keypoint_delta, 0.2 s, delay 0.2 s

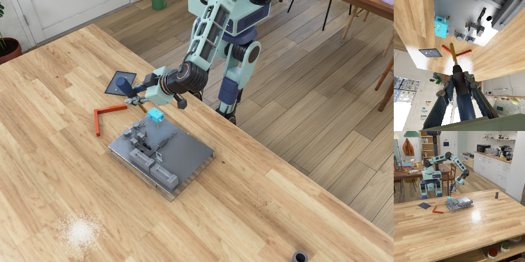R -209 769 820, -69 61 39, -23 32 -92, 29. Base. Camera 1765, 0 75 66, 100 0 0

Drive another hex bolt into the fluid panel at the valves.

R518538485460492438472461490 B500500500
